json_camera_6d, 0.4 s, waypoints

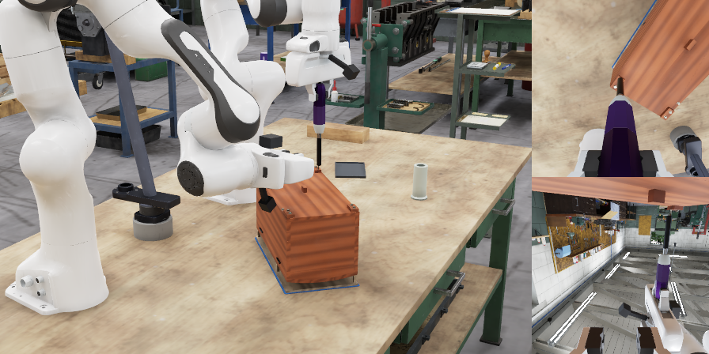R 52 -44 1627, 69 -17 71, -73 -21 66, 25. L 127 -196 1822, 0 95 32, -69 23 -68, 28. Camera 757, -1 -95 -32
{"right": {"position": [0.052, -0.044, 1.627], "rotation": [-0.036, 0.964, 0.263, -0.726, -0.206, 0.656], "gripper": 0.025}, "left": {"position": [0.127, -0.196, 1.822], "rotation": [0.722, 0.218, -0.657, -0.692, 0.232, -0.684], "gripper": 0.028}}

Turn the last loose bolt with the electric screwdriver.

{"right": {"position": [0.052, -0.044, 1.627], "rotation": [-0.036, 0.964, 0.263, -0.726, -0.206, 0.656], "gripper": 0.025}, "left": {"position": [0.127, -0.199, 1.823], "rotation": [0.722, 0.220, -0.656, -0.692, 0.233, -0.683], "gripper": 0.000}}
